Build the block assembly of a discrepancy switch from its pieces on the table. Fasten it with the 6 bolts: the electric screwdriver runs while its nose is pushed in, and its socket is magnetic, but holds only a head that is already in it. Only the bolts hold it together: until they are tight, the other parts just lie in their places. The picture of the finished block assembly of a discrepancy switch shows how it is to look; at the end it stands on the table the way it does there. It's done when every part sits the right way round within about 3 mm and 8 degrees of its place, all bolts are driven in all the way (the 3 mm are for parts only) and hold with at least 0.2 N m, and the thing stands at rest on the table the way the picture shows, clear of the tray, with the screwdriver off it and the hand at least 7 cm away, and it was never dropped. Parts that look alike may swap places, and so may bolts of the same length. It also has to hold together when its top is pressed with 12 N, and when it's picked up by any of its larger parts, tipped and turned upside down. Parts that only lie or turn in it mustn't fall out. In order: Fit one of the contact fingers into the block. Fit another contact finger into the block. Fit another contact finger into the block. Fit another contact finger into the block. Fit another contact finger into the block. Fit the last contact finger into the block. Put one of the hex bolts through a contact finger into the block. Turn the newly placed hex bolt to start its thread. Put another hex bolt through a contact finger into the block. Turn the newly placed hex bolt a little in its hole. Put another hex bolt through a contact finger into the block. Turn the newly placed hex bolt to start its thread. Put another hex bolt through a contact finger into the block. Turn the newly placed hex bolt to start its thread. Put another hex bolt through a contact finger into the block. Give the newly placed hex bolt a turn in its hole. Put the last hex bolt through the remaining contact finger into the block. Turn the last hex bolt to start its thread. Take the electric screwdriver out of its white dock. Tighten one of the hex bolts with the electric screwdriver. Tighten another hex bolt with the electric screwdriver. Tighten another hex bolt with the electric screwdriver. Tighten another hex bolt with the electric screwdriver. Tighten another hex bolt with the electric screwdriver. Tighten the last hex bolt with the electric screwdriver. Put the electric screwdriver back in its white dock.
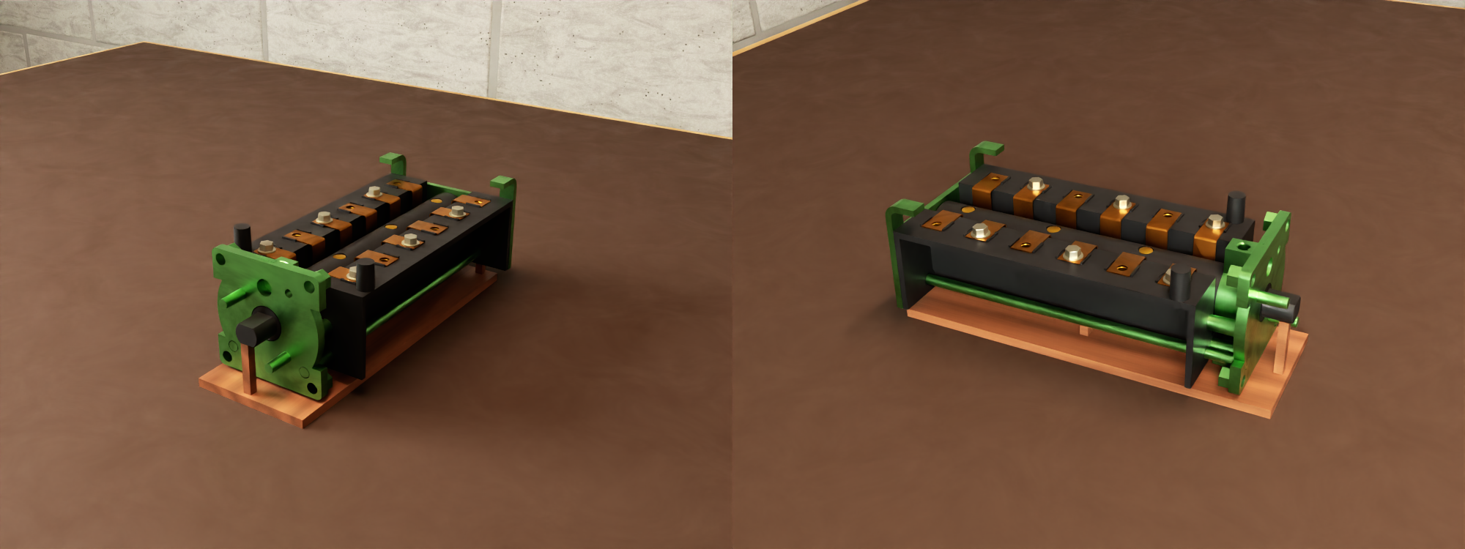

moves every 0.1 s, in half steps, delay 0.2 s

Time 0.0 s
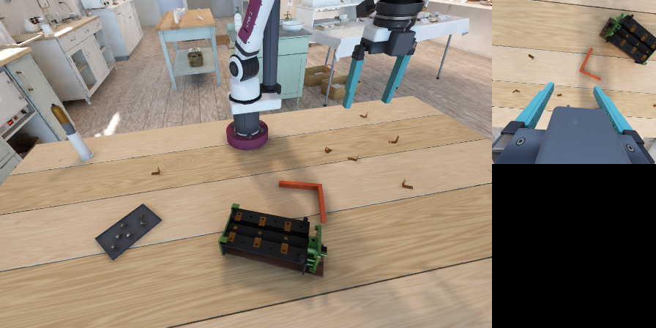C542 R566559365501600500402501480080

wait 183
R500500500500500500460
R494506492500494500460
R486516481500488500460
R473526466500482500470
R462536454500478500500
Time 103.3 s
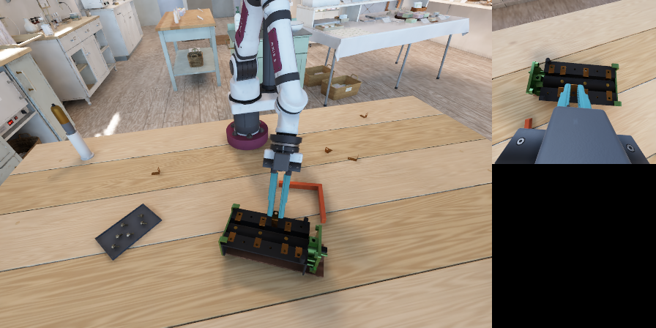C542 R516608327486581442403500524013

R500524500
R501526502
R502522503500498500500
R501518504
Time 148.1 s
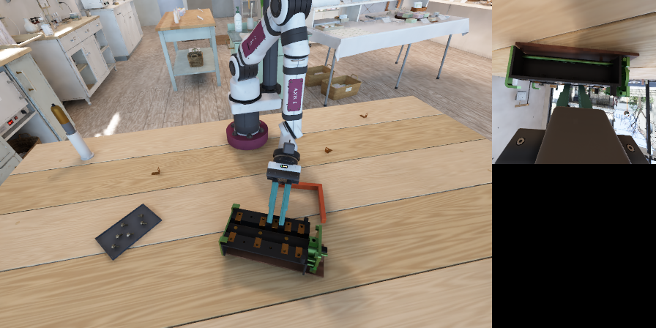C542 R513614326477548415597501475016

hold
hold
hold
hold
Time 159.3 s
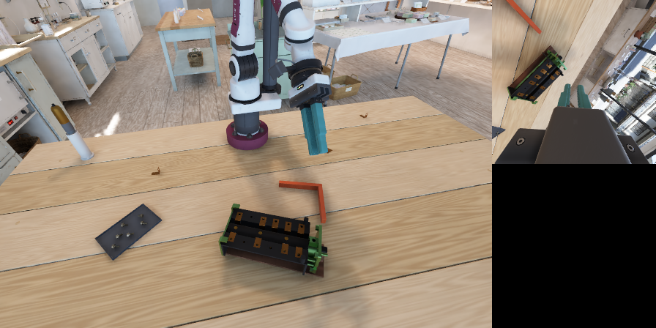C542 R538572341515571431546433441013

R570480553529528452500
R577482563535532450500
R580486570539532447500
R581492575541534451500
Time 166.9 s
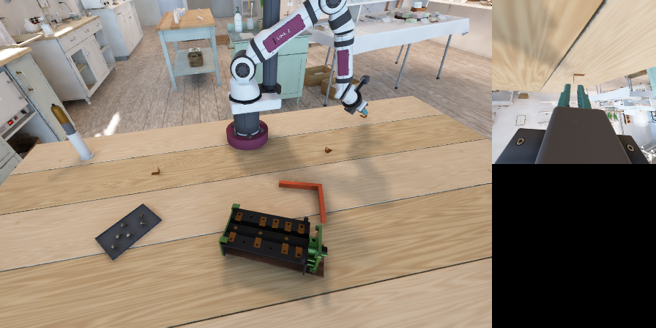C542 R624623469562561550442492581013

R524524520500496500500
R523522518
R518516514
R513512511
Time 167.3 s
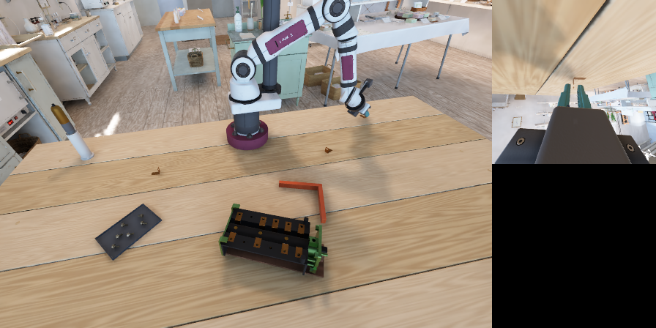C542 R629628473560561552440492579013

R509508506
R505506504
hold
R501500502
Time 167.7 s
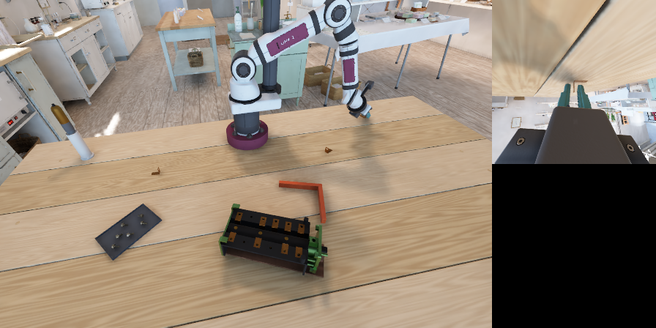C542 R631630475560561552440491579013

R501500502
R501500502500500500496
R500500500
R500500500500500500496
R500500500500500500497
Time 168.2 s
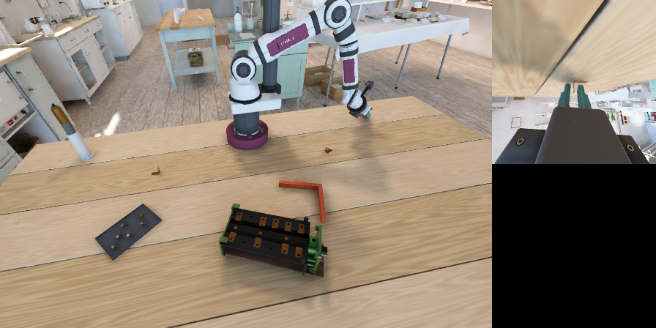C542 R631630475560561552440492579011

hold
hold
hold
hold
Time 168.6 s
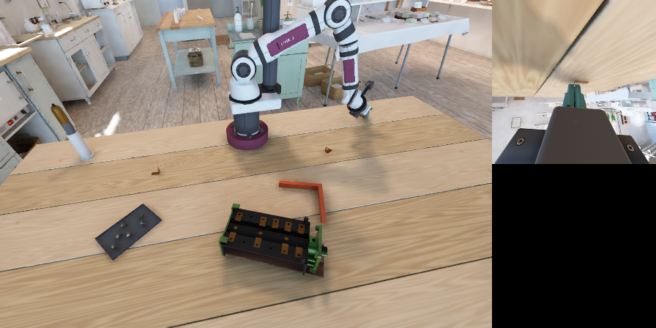C542 R631630475560561552440491579001

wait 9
R500494500
R500484500
R499474498497500502500
R497462492492502503500
R492458479484504509500
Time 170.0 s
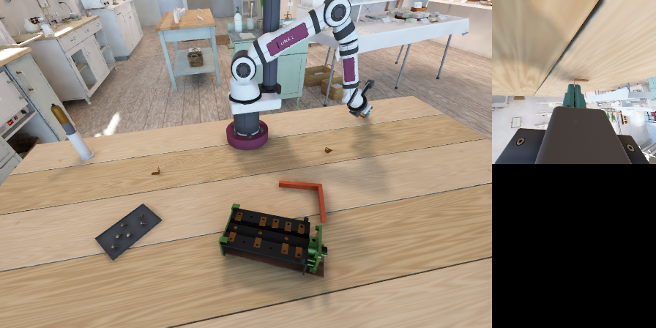C542 R631628475560562551440492580001

R482462454471508518500
R474468440465510523500
R474478440468508523500
R479488446472506520500
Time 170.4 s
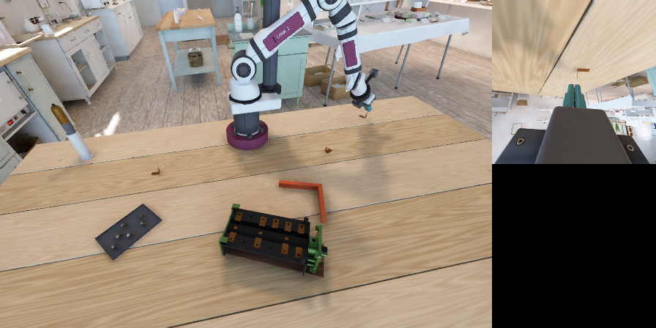C542 R628619468555574538444499583001

R485494459476506515500
R489496468481506514500
R488498474485504513500
R486500473485504513500
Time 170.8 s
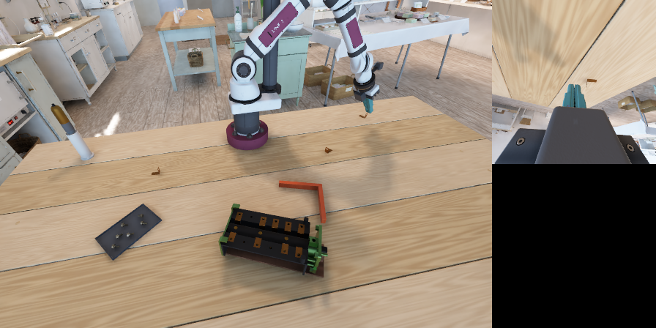C542 R624617458545587521447507585001

R483500470483504515500
R480500462481504521500
R473500453475504530500
R468502442469504535500
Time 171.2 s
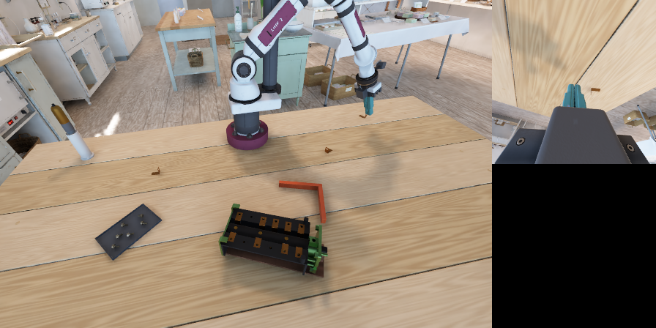C542 R621616452536593510448511585001

R465504439468506538500
R464504440470506541500
R461506442473506544500
R459510443477506546500
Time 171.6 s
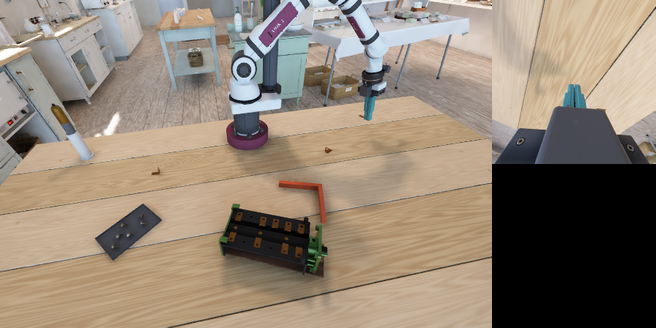C542 R614617439510599489447515584001

R456514443480506547500
R453520442482506547500
R452528444485506548500
R456536453490504544500
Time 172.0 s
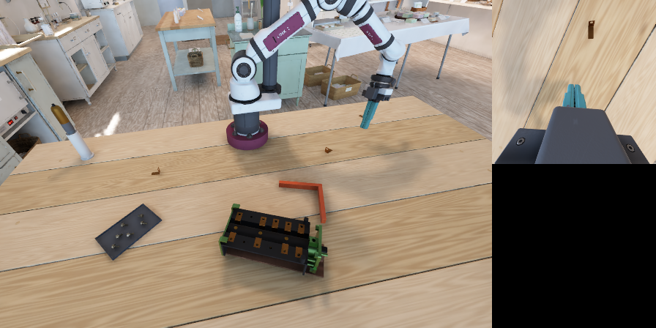C542 R605619426476593473446511584001

R467542467493504537500
R480542482496504525500
R493538493
R499528498
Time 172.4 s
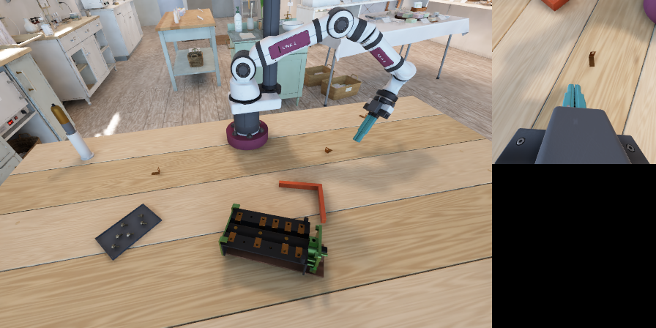C542 R597627417449580468448500585001

R500520500
R500512500
hold
hold
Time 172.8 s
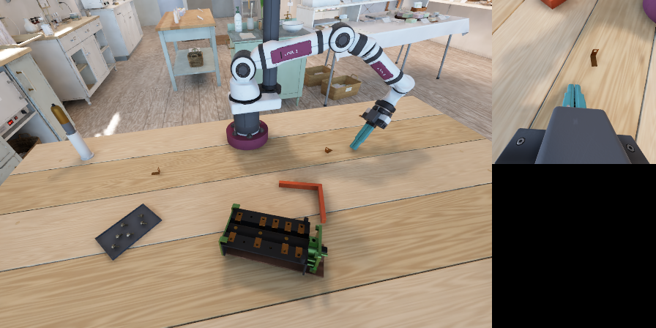C542 R596633417447579469448499586001

hold
R500500500498500501500
hold
hold
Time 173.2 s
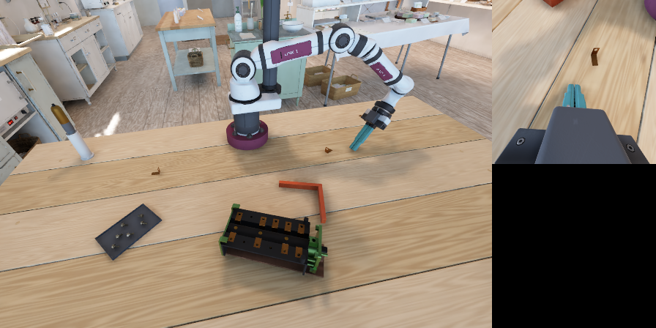C542 R596633417447578468448500586001

R500500500500500500513
hold
hold
hold
hold
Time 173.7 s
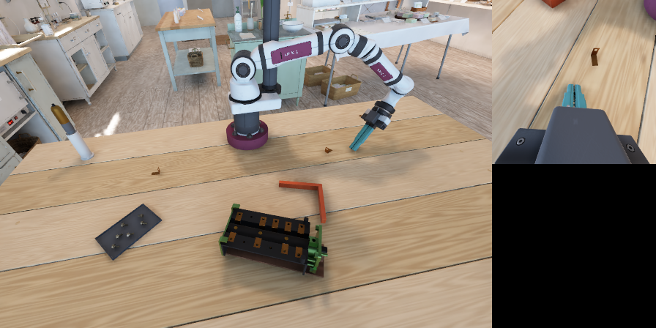C542 R596633417447578468448500586014

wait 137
R500494500
R500488500
R500480500
R501472502502498499500
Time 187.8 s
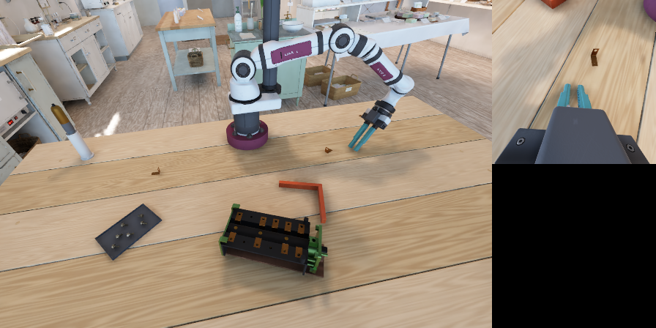C542 R596632417447578468448500586014

R502468520513496498500
R506466545529494496500
R510462569543492491500
R514458584551488488500
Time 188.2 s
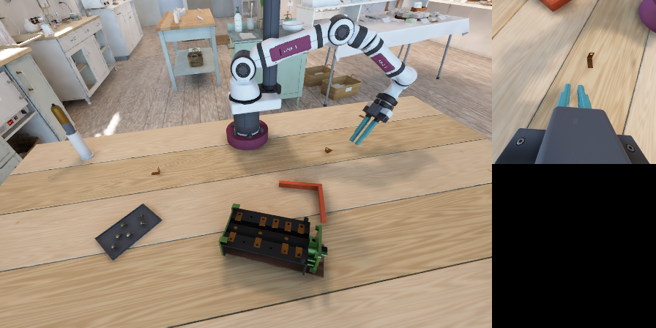C542 R597625422449583475446492583014

R517452592553486484500
R520450592553488481500
R520448589552488480500
R519444588551488478500
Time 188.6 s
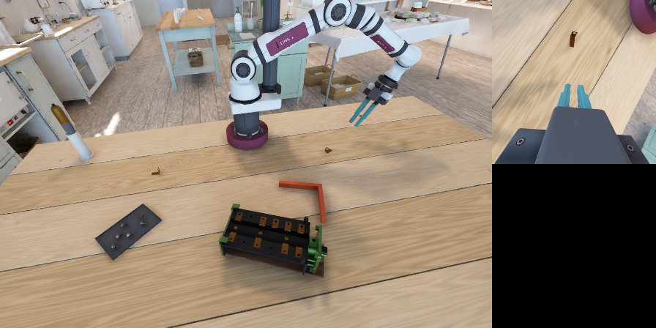C542 R601615441461592504435470570014

R520440586548488475500
R521440584547488473500
R520438582548490470500
R521436581547492469500
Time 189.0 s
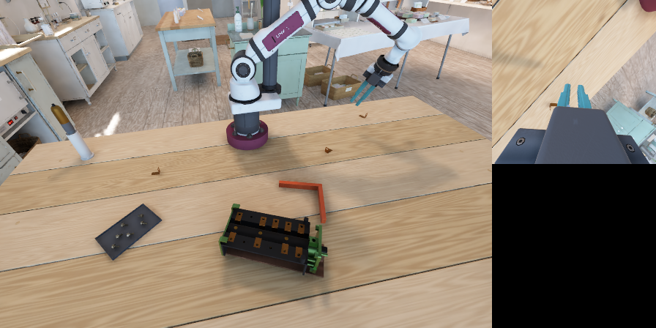C542 R605602460477591534422462550014

R525436578546494464500
R527436574545496463500
R528440569545500463500
R530446562542504462500
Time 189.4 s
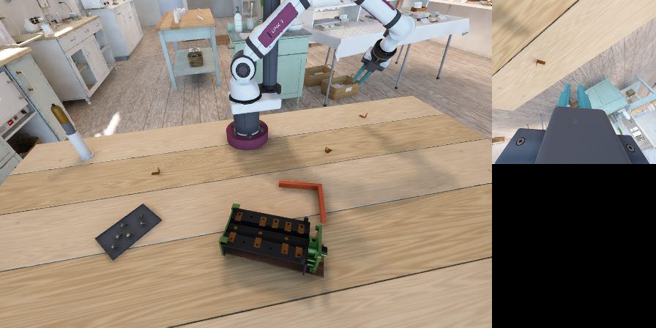C542 R610588478497579561411470534014

R538456549537512463500
R541470537533518464500
R547492518528526467500
R549518499522534472500
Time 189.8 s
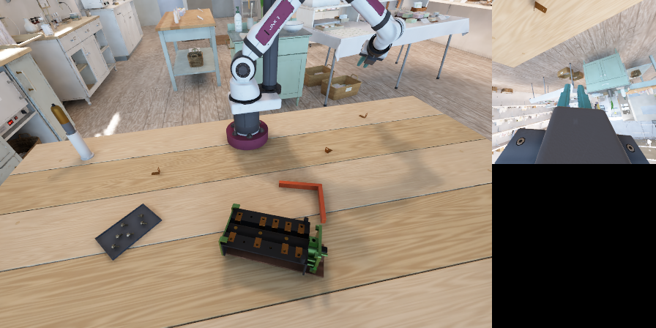C542 R618578489522557579407487535014

R542552477512540479500
R532580462502542489500
R518594453493538497500
R503596449488534504500
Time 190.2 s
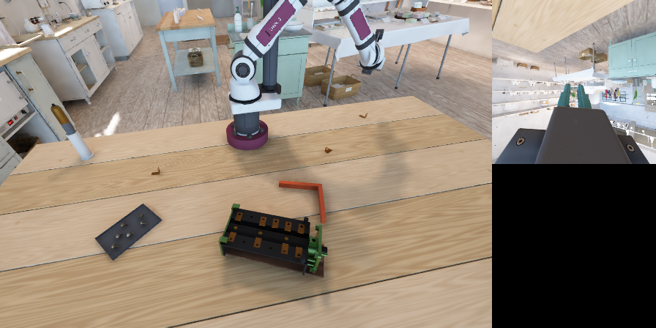C542 R627587485551544574419496558014

R491594450486530508500
R483592453484526512500
R474588454482522513500
R472580458484518512500
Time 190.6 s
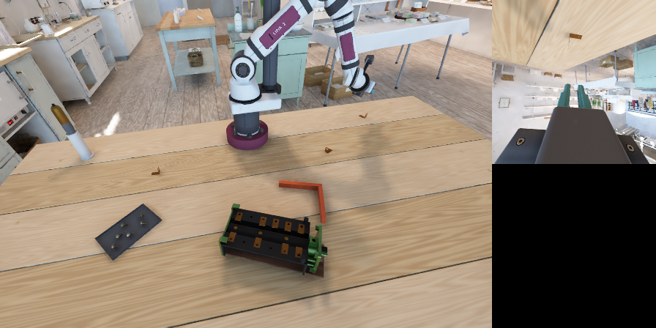C542 R626608474563553557433499575014

R484562475488512511500
R498542494493508507500
R504522502
hold
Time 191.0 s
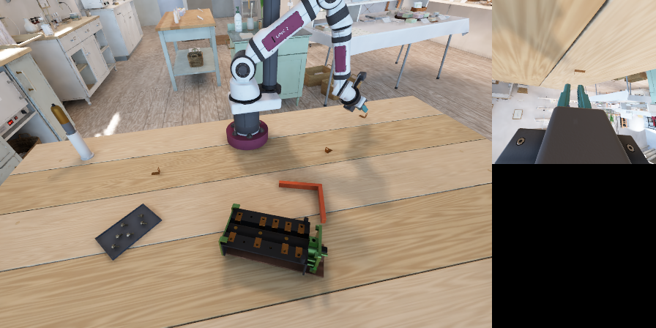C542 R623622468564562546441501581014

hold
hold
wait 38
R506508505
R518518514500502500500
